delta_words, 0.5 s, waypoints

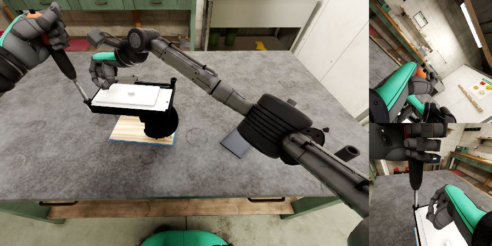R -262 297 389, -45 85 -27, -72 -17 68, 0, tips 17 41 106, 19 52 107, 7 45 64, -10 42 57, -22 41 52. L -240 113 383, 88 -11 47, 48 11 -87, 0, tips 36 -64 103, 20 -36 69, 5 -35 69, -9 -32 62, -22 -32 59. Base. Camera 529, 0 77 64, 100 0 0

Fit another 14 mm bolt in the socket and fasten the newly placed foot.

R right 0t501504498i501497498m500500500r500500500l500500500 L down 4 near 1 tipaway 0t499499499i501491485m500491491r500488492l500493491 B500500500
